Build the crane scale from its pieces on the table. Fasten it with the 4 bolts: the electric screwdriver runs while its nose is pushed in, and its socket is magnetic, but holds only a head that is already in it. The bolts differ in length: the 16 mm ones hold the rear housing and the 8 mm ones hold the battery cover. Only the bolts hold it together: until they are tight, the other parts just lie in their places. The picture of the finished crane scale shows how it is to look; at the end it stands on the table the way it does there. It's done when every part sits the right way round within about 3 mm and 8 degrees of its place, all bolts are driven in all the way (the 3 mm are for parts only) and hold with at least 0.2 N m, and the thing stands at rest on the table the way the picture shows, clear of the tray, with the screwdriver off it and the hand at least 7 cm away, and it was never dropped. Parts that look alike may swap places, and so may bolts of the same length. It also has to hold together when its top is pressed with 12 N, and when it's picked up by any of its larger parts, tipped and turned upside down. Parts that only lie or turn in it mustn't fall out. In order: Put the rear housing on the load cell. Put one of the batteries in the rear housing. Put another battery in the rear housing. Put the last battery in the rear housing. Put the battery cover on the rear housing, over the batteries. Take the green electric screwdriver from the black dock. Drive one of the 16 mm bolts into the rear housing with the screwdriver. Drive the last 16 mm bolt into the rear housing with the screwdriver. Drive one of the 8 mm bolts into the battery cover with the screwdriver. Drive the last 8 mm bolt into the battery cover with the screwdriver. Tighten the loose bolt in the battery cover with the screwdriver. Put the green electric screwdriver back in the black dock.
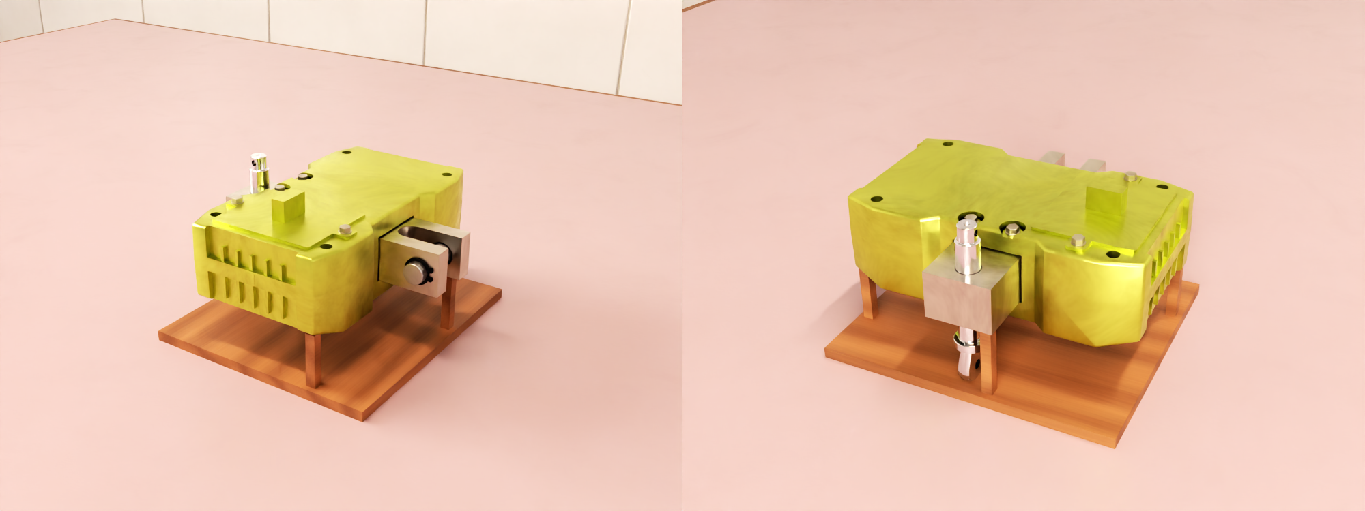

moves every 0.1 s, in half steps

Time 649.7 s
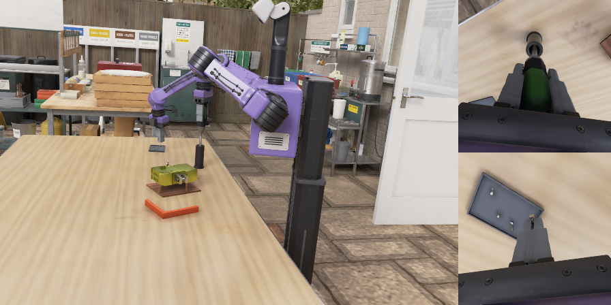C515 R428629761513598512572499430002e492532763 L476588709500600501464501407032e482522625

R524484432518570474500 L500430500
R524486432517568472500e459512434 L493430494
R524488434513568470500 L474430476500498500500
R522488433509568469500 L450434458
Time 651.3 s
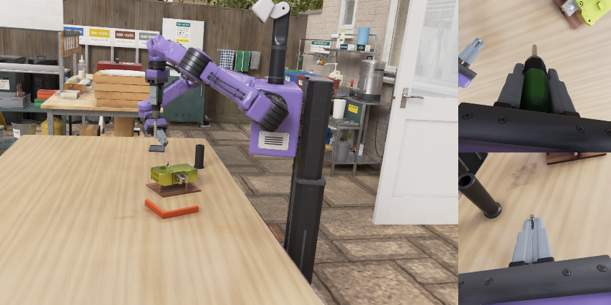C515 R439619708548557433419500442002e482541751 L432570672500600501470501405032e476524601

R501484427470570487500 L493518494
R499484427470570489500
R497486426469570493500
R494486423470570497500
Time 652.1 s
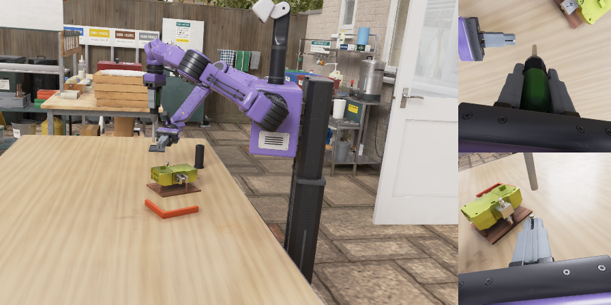C515 R435614681478522405403500523002e494543771 L431573671500600501470501404032e475525600

R485502452488536505500
R487504465493522504500
hold
R498502493
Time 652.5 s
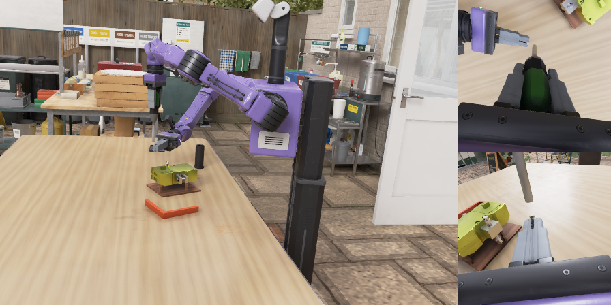C515 R432615674461515409408500539002e495552774 L431573671500600501470501404032e475525600

hold
hold
hold
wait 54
L503498505
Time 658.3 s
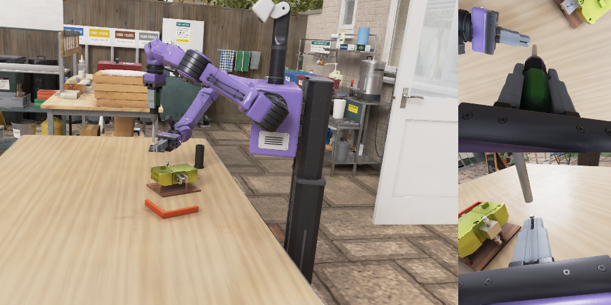C515 R432615674461515409408500539002e495552774 L431573671500600501470501404032e475525600

L507498512
L507502519
L509504519
L506508514
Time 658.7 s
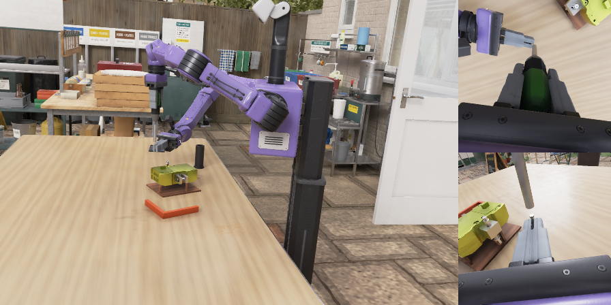C515 R432615674461515409408500539002e495552774 L432574674500600501470501404032e475525602

L504512507
L501512502
L500510500
L500506500
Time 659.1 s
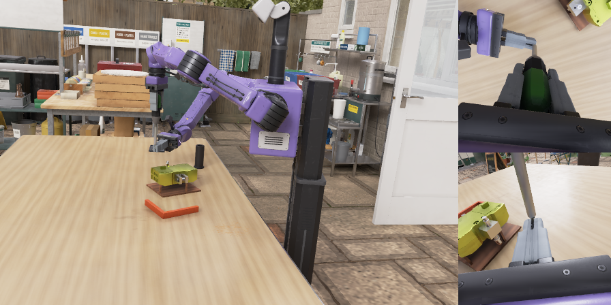C515 R432615674461515409408500539002e495552774 L432576675500600501470501405032e475526603

Le495508494
hold
hold
hold
hold
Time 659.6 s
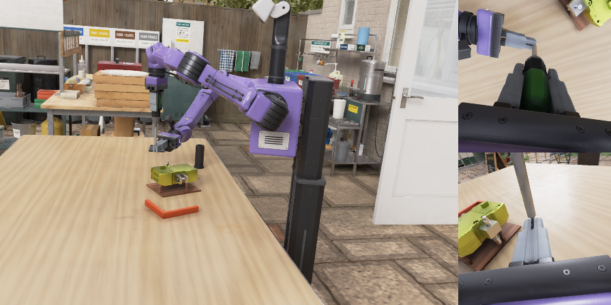C515 R432615674461515409408500539002e494552774 L432576675500600501470501404032e474527602

hold
L502498501499512502500
L501498498499534502500
L501500498500552500500
L501498498502560501500e491524495
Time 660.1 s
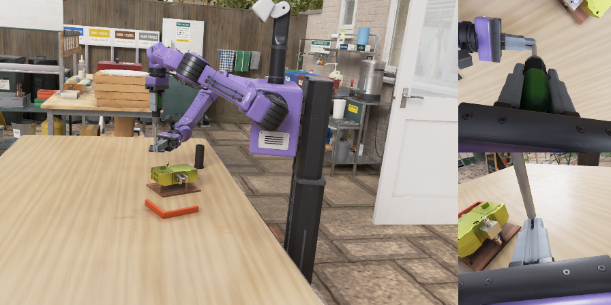C515 R432615674461515409408500539002e495552774 L432576675500600501455501411032e474528602

L501498498500562500500
R502500501500500500497 L500498500500562500500
R502498499500500500504 L500498500500562500500
L500498500500562500500e489524497
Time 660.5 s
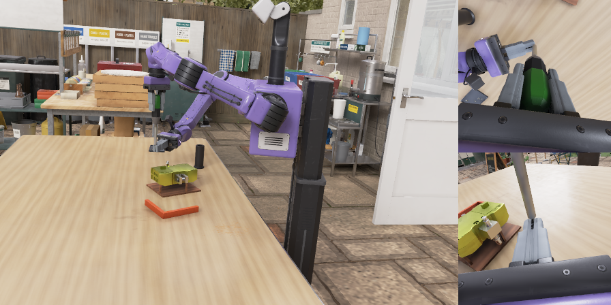C515 R432615674461515409408500539002e495553774 L432576675501600501424501435032e472532602

L501498498500562500500
L501498498502562501500
L501500498502562501500
L500498500500562500500e494524500
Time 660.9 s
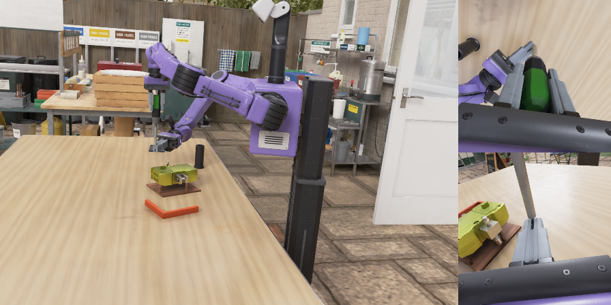C515 R432615674461515409408500539002e495552774 L433576675501600501405502469032e471536601

L499498502500538500500
L499498502499496502500
L500500500501458502500
L502498501501438502500
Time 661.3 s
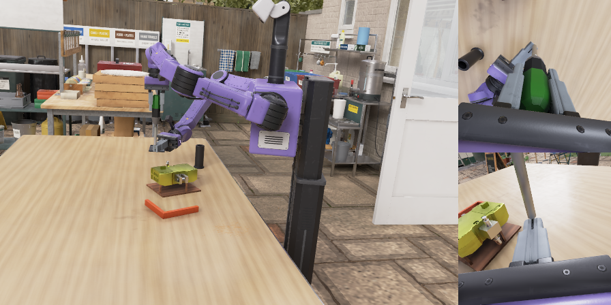C515 R432615674461515409408500539001e495552774 L433577676501600500403501475032e470536601

L502498499502446501500e507484498
L500498500500466500500
hold
hold
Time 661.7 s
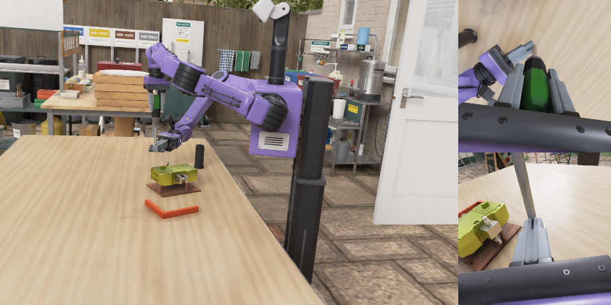C515 R432615674461515409408500539001e495552774 L432576675502600501412502452032e471534602

hold
hold
R500498500499500502515
R500500500500500500513
hold
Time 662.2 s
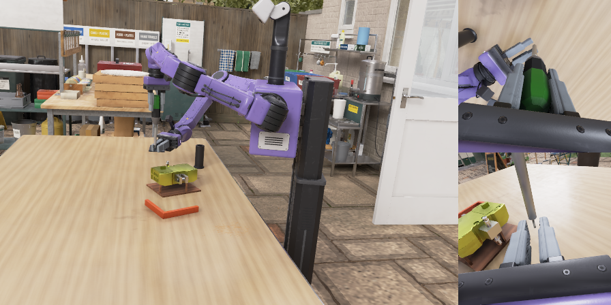C515 R432614674461515409408500539014e495553774 L432577675501600501412501452032e471534601

hold
hold
hold
hold
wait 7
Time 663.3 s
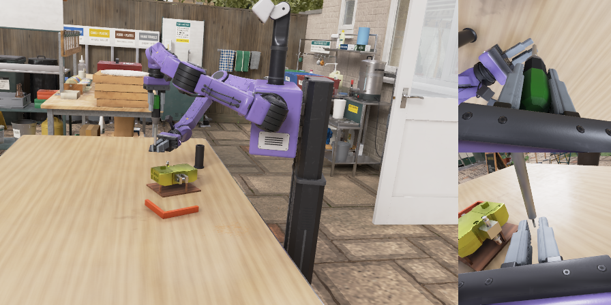C515 R432615674461515409408500539014e495553774 L432577675501600501412501452032e471534601

hold
hold
hold
hold
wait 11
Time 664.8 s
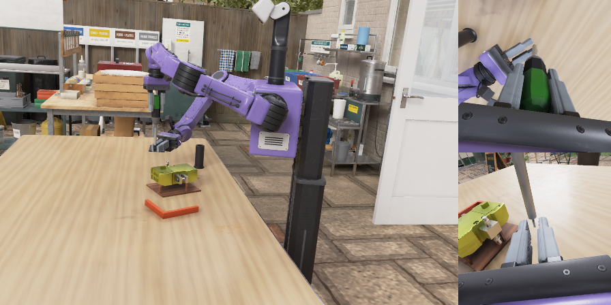C515 R432615674461515409408500539014e495553774 L432577675501600501412501452032e471534601

hold
hold
hold
hold
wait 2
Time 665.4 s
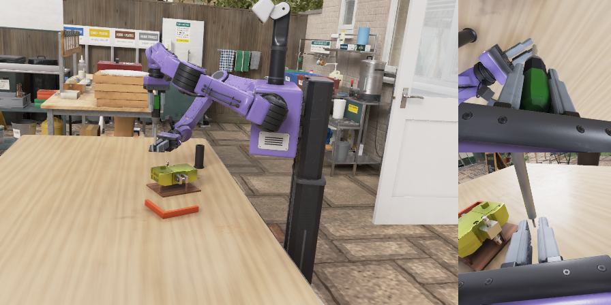C515 R432615674461515409408500539014e495553774 L432577675501600501412501452032e471534601

hold
hold
hold
hold
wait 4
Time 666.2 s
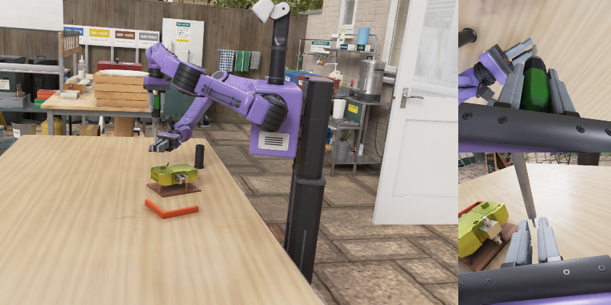C515 R432615674461515409408500539014e495553774 L432577675501600501412501452032e471534601

hold
hold
hold
hold
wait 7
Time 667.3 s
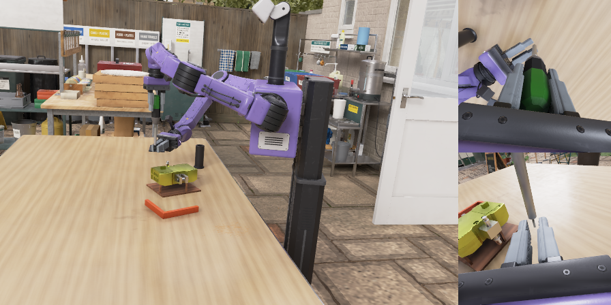C515 R432615674461515409408500539014e495553774 L432577675501600501412501452032e471534601

hold
hold
hold
hold
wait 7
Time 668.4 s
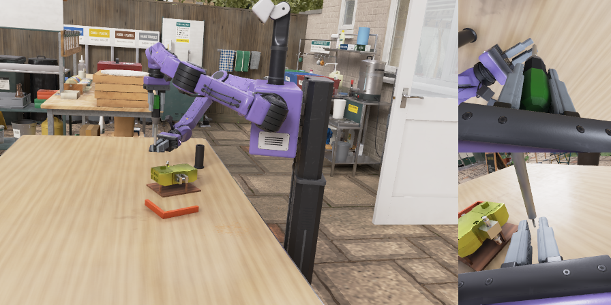C515 R432615674461515409408500539014e495553774 L432577675501600501412501452032e471534601

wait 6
R503498503
R511498520
R518496539504494499500 L502492499
R520500560516478496500 L506474495499494502500
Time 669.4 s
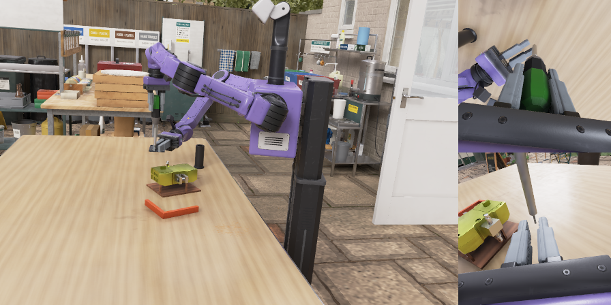C515 R434615677462516409408500539014e497551776 L432577675501600501412502452032e471534601

R518502574527458493500 L513458485499486502500
R511508583538446491500 L530452455500470500500
R506512585544440492495 L550462425500456500500e523462415
R501514582549438496500 L563480406500444500500
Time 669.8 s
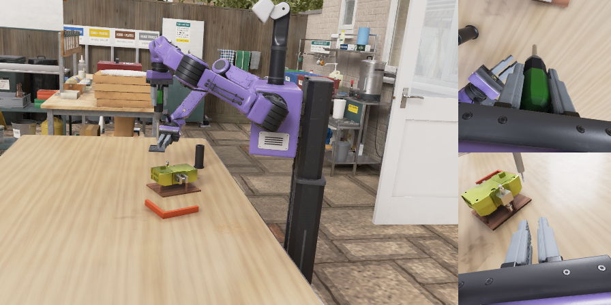C515 R436616691489535407401499511012e495537770 L437570669500600501421501439032e474528594

R497516580548436500496 L571500400501438498500
R491516579548436506500 L573516401501436498500
R489516578545436509500 L570526406501438498500e548490393
R486514575546436514500 L559538422499448498500
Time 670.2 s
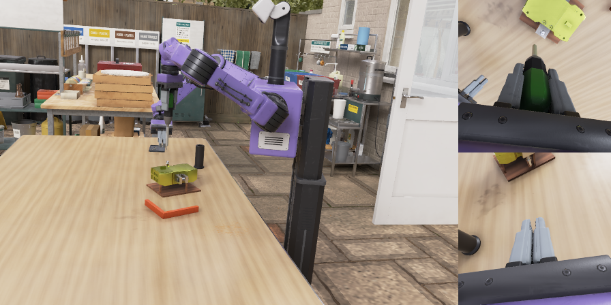C515 R436619705522560423404498472006e488532757 L449572651499600502450501413032e482523573

R483514576545436518500 L545546438499458498500
R480514575541436523500 L528548462499472498500
R480514575538436526500 L514542481500482500500
R476512574535436531500 L506524495
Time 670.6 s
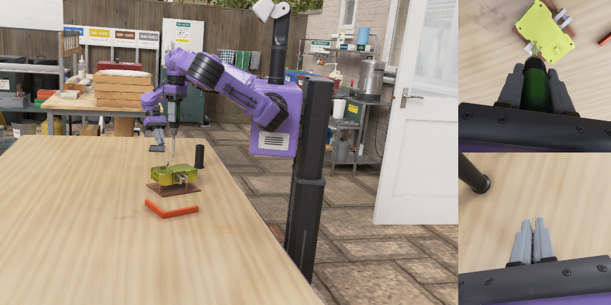C515 R433622718537580453422499437006e483533748 L455580642500600501469501405032e486525564

R474510574531436534500
R472508573528438538500
R471508571526438539500 L502498501
R468508572523438542500
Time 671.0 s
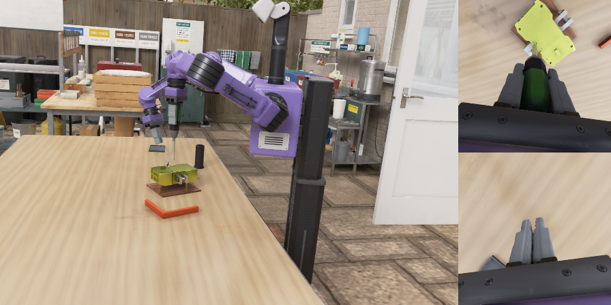C515 R429624732530594482452498412006e483529744 L455581642499600501470501404032e486526564

R466508571518436543500
R464508571513436546500
R464508571509436547500
R463510568503436547500
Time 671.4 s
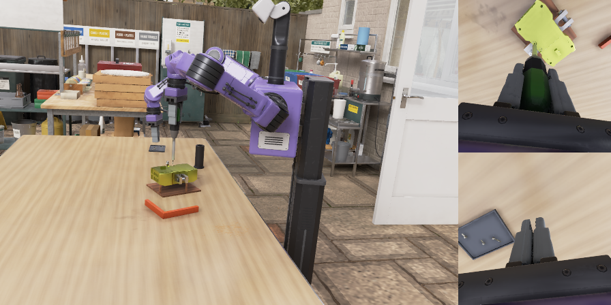C515 R423627745507600498490499400006e488523747 L455582642500600501470501405032e486526564

R461512568499436546500
R461516568495438546500
R462520564491440543500
R466526557488446540500
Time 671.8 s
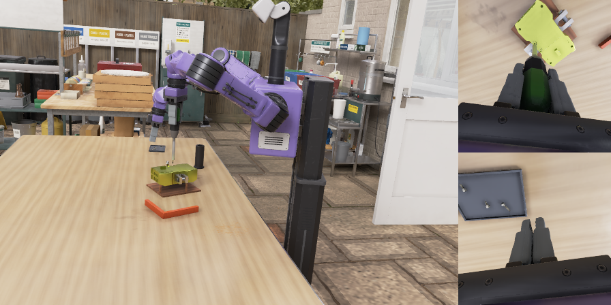C515 R416630757481598493529499404006e494526762 L455582642499600502470501405032e486526564

R472532546488452534500
R480534532490464526500
R488530519492474519500
R496518507495486511500
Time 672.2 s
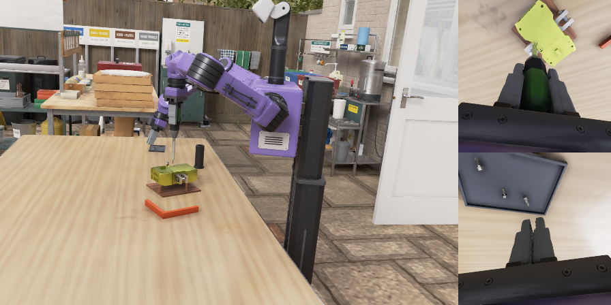C515 R412636764468593480552499415006e499538775 L455582643499600501470501405032e486526564

R499508502
hold
hold
hold
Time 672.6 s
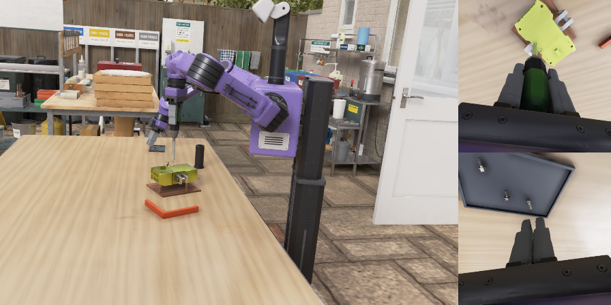C515 R412637764466592478554500416006e500540776 L455582642499600501470501405032e486526564

hold
hold
hold
hold
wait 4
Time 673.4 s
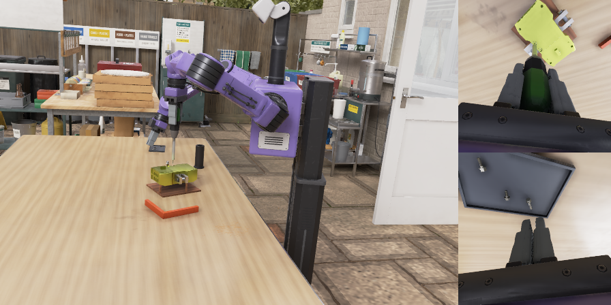C515 R412637764466592478554500416006e500540776 L455582642499600501470501405032e486526564

hold
hold
hold
hold
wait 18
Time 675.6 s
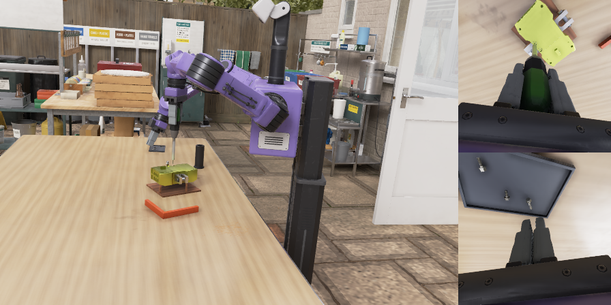C515 R412637764466592478554500416006e500540776 L455582642499600501470501405032e486526564

hold
hold
hold
hold
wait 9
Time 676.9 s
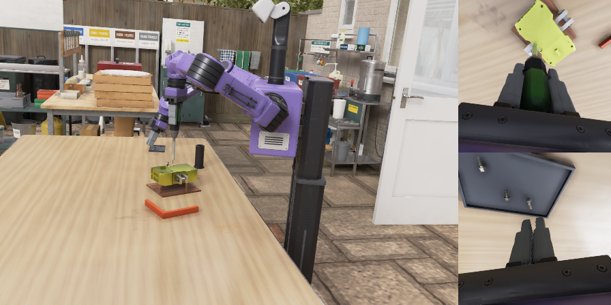C515 R412637764466592478554500416006e500540776 L455582642499600501470501405032e486526564

hold
hold
hold
hold
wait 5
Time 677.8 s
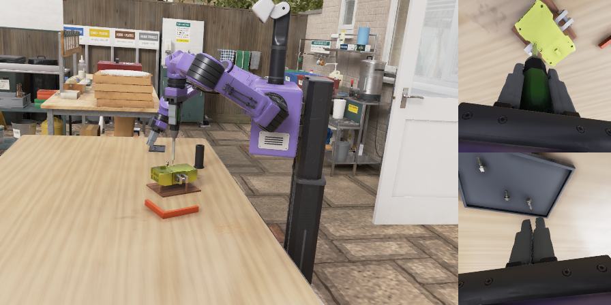C515 R412637764466592478554500416006e500540776 L455582642499600501470501405032e486526564

hold
hold
hold
hold
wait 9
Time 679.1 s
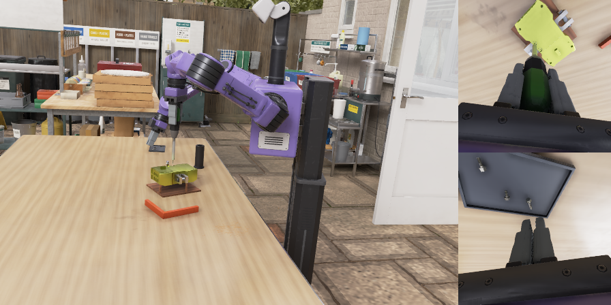C515 R412637764466592478554500416006e500540776 L455582642499600501470501405032e486526564

hold
hold
hold
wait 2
R502500501
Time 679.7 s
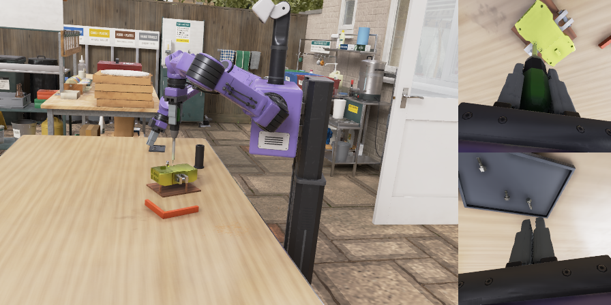C515 R412637764466592478554500416006e500540776 L455582642499600501470501405032e486526564

R505500504
R507502506
R508504507
R509506505
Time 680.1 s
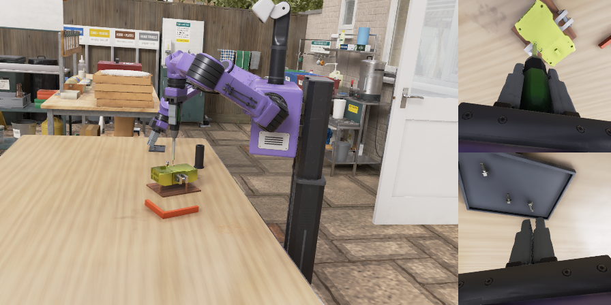C515 R412637765466592478554500416006e501540777 L455582642499600501470501405032e486526564

R509508505
R507508504
R505510504
R504510501
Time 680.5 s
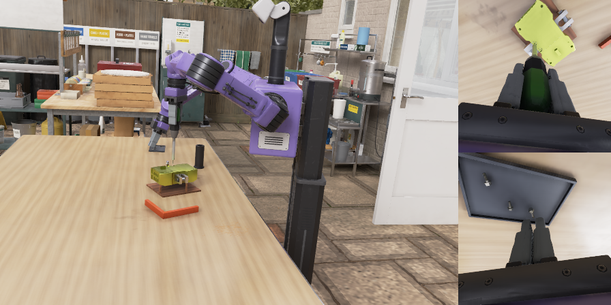C515 R414639766466592478554500416006e501540777 L455582642499600501470501405032e486526564

R502510501
R500510500
R500510500
R500508500
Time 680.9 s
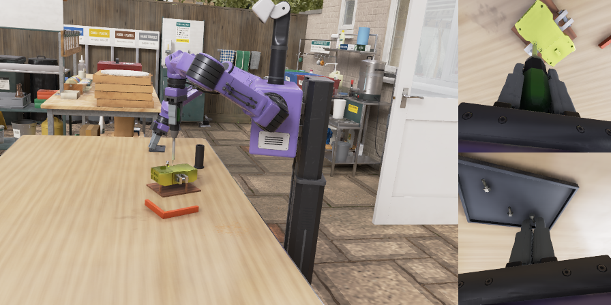C515 R414641766466592478554500416006e501541777 L455582642499600501470501405032e486526564

R500508500
R500506500
R500500500
hold
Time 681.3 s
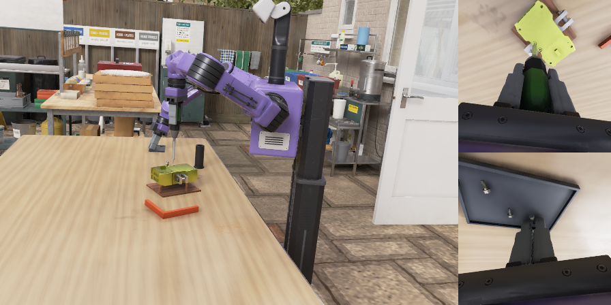C515 R414641766466591478554500416006e501542777 L455581642499600501470501405032e486526564

hold
hold
hold
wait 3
R502500499500500500497
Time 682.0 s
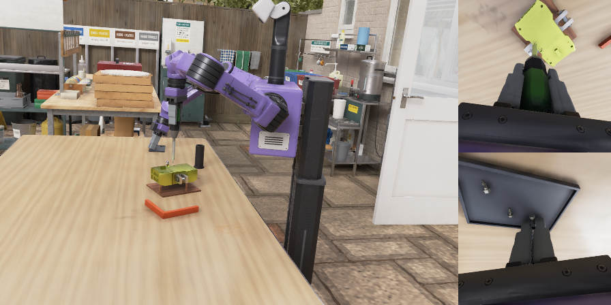C515 R414641766466592478554500416006e501542777 L455582642499600501470501405032e486526564

hold
hold
hold
R500496500
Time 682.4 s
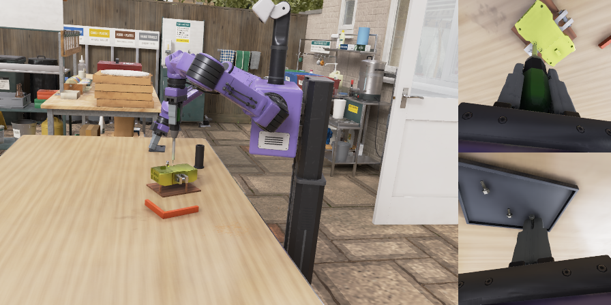C515 R414641766466592478554500416002e501541777 L455582642499600501470501405032e486526564

R500486500
R504480501
R512482502
R519492499
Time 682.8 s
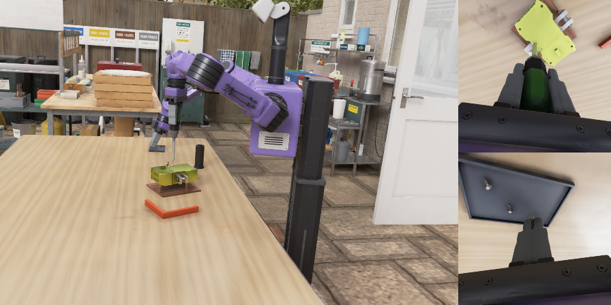C515 R415639766466592478554500416002e502540778 L455582642499600501470501405032e486526564

R517506499
R510514501
R504516501
R500512500
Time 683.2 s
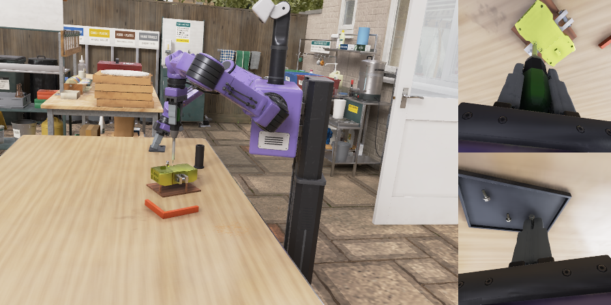C515 R417641766467592478554499416002e503540779 L455582642499600501470501405032e486526564

hold
R501500498500500500507
hold
hold
R500500500
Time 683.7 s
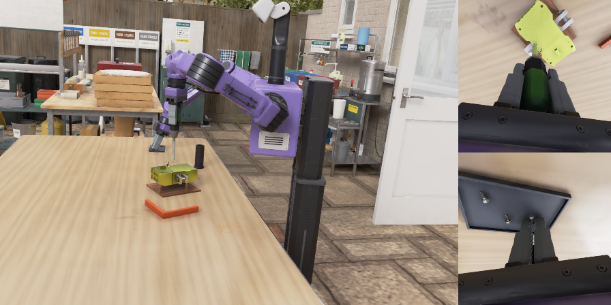C515 R417641766467592478554499416008e503540778 L455582642499600501470501405032e486526564

R500500500503500497500
R502500501511500484500
R502500501516500474500
R502500501520500466500
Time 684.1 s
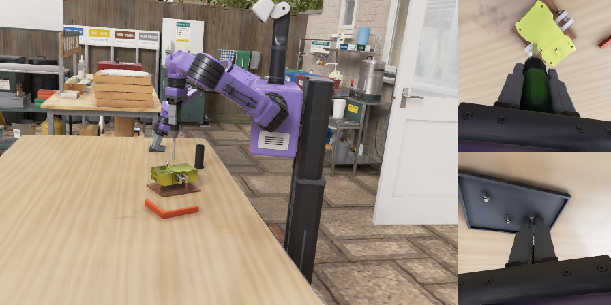C515 R417641766474595483554500416008e499538774 L455581643499600501470501405032e486526564

R502502501520500466500
R502502501522500469500
R501502502518500474500
R502500501511500483500
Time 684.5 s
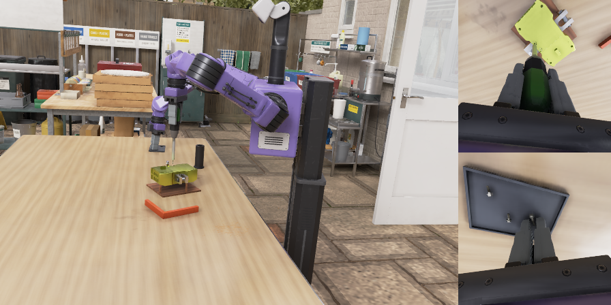C515 R418641766493600495554500416008e490538764 L455582642499600501470501405032e486526564

hold
hold
hold
hold
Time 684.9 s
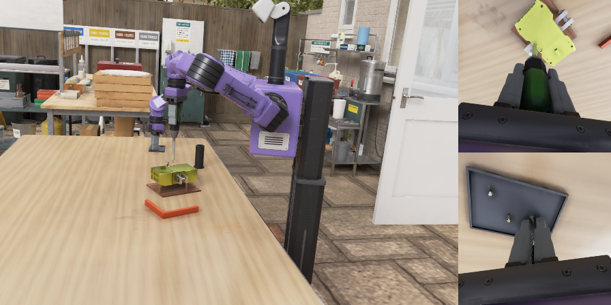C515 R418641766497600497554499416008e488539763 L455582642499600501470501405032e486526564

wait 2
R500500500
R500502500
R500504500
R500506500
